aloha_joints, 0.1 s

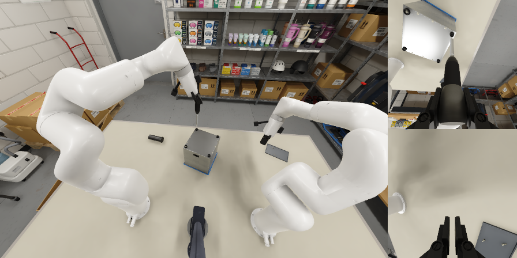R joints -61 25 56 108 -9 81 -72, 478 -382 914, -39 24 -89, 86 -25 -44, 8. L joints -1 -4 23 94 24 77 118, 492 53 1190, 6 -42 -91, 99 14 0, 34. Camera -81 9 1568, 68 8 -73, 11 -99 0
[-0.016, -0.067, 0.404, 1.641, 0.411, 1.346, 2.053, 0.38, -1.062, 0.445, 0.975, 1.893, -0.152, 1.419, -1.260, 0.09]

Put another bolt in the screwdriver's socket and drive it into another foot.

[-0.016, -0.067, 0.404, 1.639, 0.411, 1.348, 2.053, 0.22, -1.073, 0.356, 0.924, 1.997, -0.251, 1.272, -1.148, 0.10]
